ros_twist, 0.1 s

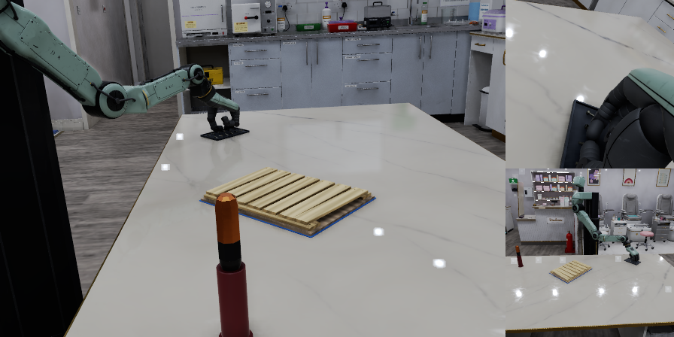R -192 717 6, -14 4 -99, 3 100 3, 0, tips 23 45 128, 24 68 130, 8 53 89, -13 49 80. Base. Camera 1366 -94 445, -82 48 -32, 52 85 -5

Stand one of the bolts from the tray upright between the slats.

twist: {linear: {x: 0.000, y: 0.000, z: 0.000}, angular: {x: 0.00, y: 0.00, z: 0.00}}
gripper: {position: 0.000}
thumb: {thumb_x: 0.000, thumb_y: 0.000, thumb_z: 0.000}
index: {index_x: 0.000, index_y: 0.000, index_z: 0.000}
middle: {middle_x: 0.000, middle_y: 0.000, middle_z: 0.000}
ring: {ring_x: 0.000, ring_y: 0.000, ring_z: 0.000}
cmd_vel: {linear: {x: 0.000, y: 0.000}, angular: {z: 0.00}}
